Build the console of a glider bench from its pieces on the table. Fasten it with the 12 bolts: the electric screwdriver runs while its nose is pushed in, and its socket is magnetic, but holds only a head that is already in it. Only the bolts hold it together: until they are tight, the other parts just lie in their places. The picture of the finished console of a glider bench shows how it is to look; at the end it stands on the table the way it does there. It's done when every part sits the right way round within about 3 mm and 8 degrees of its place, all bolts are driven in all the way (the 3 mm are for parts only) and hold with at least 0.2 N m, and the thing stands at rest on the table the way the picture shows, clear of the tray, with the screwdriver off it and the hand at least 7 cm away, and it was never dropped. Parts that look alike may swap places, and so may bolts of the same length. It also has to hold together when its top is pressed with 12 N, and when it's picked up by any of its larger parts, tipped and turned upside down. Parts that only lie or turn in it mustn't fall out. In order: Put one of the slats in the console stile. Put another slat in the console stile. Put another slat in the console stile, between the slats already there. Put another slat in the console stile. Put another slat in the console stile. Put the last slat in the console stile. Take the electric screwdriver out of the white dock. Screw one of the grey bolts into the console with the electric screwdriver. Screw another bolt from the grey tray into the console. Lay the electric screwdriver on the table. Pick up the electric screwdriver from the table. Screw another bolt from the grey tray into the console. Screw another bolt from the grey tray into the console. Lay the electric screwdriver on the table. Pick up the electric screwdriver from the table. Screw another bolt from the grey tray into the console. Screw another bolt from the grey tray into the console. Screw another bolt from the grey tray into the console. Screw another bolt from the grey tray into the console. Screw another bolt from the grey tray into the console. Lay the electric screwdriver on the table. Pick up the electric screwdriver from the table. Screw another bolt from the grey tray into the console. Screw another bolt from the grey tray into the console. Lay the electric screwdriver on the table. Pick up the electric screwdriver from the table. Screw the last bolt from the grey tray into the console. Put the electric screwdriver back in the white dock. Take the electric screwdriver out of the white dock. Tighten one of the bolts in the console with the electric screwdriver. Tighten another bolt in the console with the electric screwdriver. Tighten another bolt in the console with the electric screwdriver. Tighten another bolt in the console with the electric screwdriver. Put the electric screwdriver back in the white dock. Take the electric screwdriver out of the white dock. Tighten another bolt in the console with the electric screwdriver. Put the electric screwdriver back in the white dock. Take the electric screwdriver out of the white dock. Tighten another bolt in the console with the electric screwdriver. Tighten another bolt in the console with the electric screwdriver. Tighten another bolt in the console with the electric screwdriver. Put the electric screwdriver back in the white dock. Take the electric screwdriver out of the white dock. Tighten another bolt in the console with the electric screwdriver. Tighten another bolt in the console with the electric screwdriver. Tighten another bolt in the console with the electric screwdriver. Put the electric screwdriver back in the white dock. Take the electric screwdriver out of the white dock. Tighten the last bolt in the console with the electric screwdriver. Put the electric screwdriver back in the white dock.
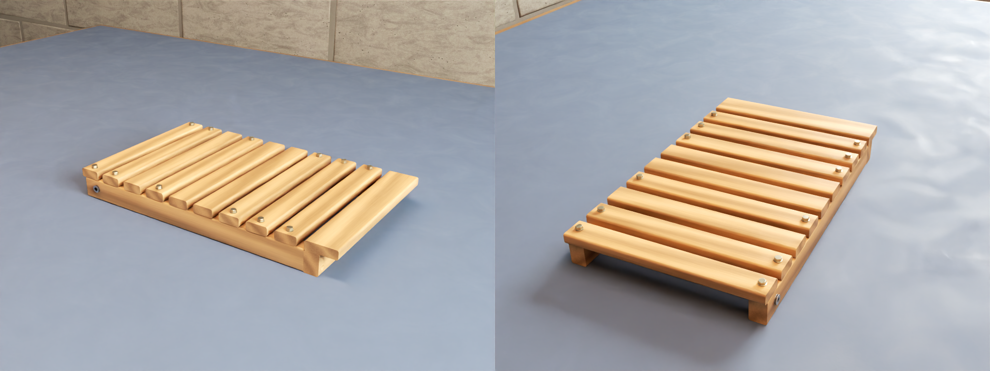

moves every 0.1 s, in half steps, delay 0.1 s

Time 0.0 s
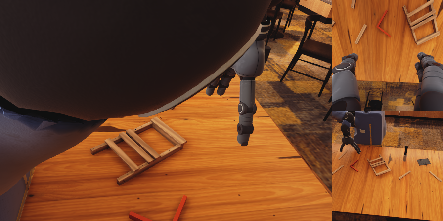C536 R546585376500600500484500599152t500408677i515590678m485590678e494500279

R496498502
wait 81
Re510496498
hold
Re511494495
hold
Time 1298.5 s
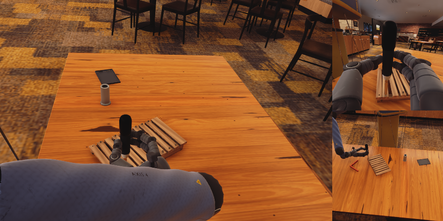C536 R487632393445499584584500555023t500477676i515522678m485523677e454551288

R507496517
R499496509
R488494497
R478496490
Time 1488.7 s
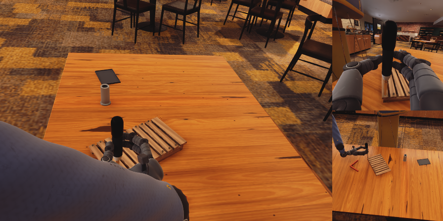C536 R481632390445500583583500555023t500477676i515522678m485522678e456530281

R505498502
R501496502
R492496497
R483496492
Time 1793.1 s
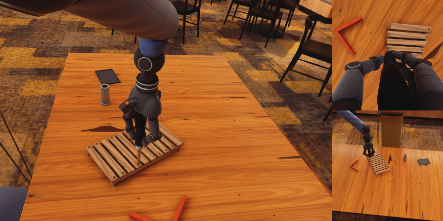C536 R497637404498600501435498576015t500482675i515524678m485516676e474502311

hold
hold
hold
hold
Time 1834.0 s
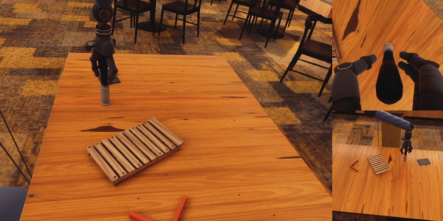C536 R451643502500600500435500576059t500459676i515540678m485540678e481506412

R501514502
R498516501t500520495i500483497m500483497
R496514502t500512498m500489499
R496514502t500513497i500487498m500487498
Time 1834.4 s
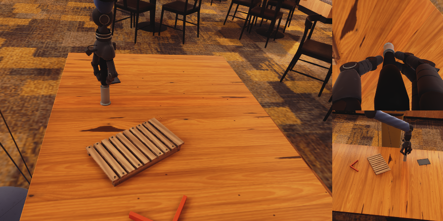C536 R451645502501600500435500576023t500479672i515525675m485524675e481507413

R496514502t500508498i500491498m500493499
Rt500506499i500492499m500496500
Rt500512497i500487498m500493499
R496516500t500513496i500486497m500492498
Rt500515495i500485496m500490497
Rt500516495i500484496m500490497
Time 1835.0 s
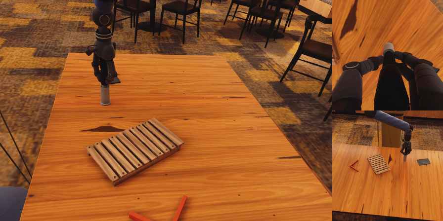C536 R451645502501600500435500576017t500481673i515523676m485517675e481508413

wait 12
R496514500
R496510500
R496504500
R494496501t500515494
R494486501i500483495
R496472502t500517493i500481494m500488496
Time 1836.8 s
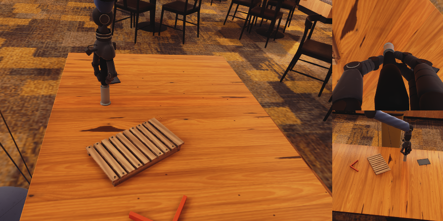C536 R451645502501600500435500576017t500481674i515524677m485517676e481508412

R496460502
R496458502
R498462501t500518493
R500470500
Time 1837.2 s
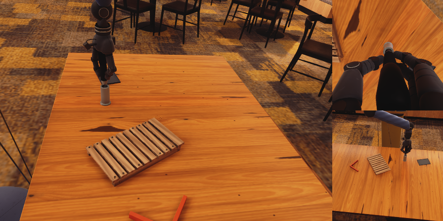C536 R451637502501600501435500576016t500481674i515523678m485516676e482502411

R500478500
R498486501
hold
hold
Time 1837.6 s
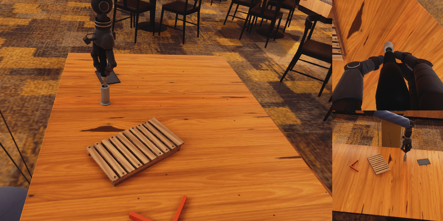C536 R451633502501600500435500576016t500482675i515524678m485517676e482501410

hold
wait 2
R498488501e499490503
R499468503
R497444503
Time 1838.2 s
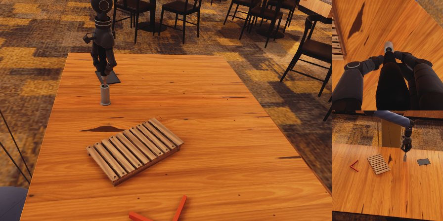C536 R451630502501600500435500576016t500482675i515524678m485517676e482498411

R496426500
R500420485
R508440453e511454450
R515466424
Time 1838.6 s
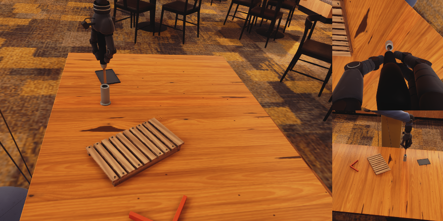C536 R452616498501600501435500576016t500482675i515524678m485517676e484488404

R521486406i500480493
R522498399e515494402
R522504397
R520502398
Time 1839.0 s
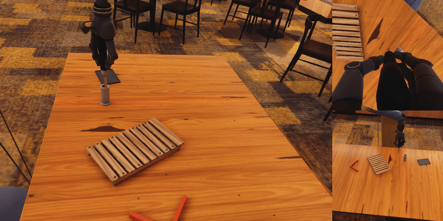C536 R457615476501600501435500576016t500482675i515524678m485517676e487485383

R518504399e503496399
R519502401
R521504402
R520504400e489498398
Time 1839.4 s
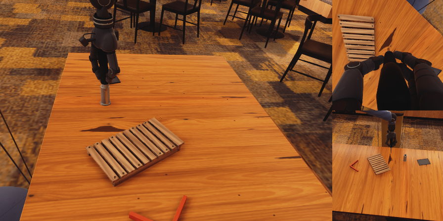C536 R461617456501600501435500576016t500482675i515524678m485517676e488485365

R519504401
R516506404497500499500
R515510407494500496500e482498423
R513516412491500493500
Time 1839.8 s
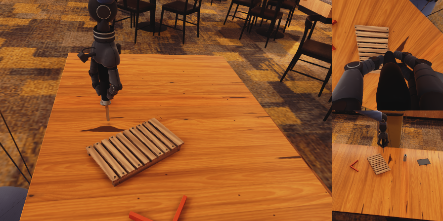C536 R466620431502600499435502576016t500482675i515524678m485517676e484484339

R510520417488500492500
R508526421485500491500e494506470
R504534422484500487500
R504536427483500486500
